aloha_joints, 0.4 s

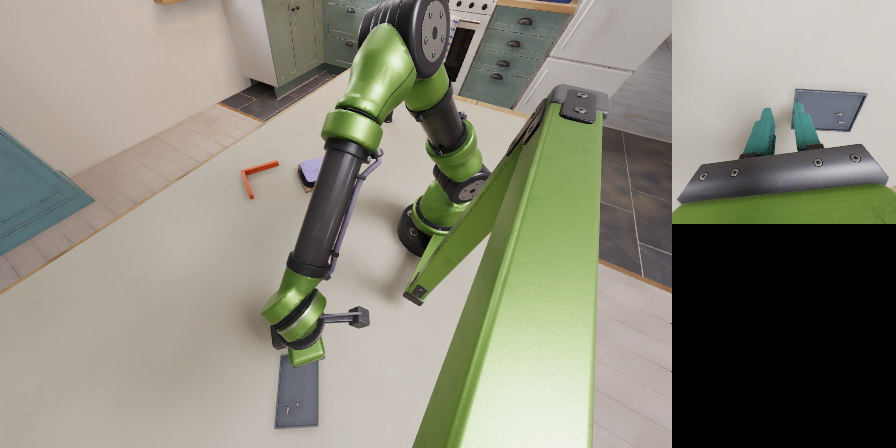R joints -45 35 40 105 -46 56 35, 107 411 818, 3 3 -100, -77 63 0, 28. Camera 21 439 1297, 33 -49 -81, -83 -56 0
[-0.789, 0.618, 0.691, 1.836, -0.811, 0.981, 0.606, 0.29]

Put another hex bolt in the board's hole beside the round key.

[-0.964, 0.852, 0.705, 1.519, -0.948, 1.171, 0.652, 0.29]
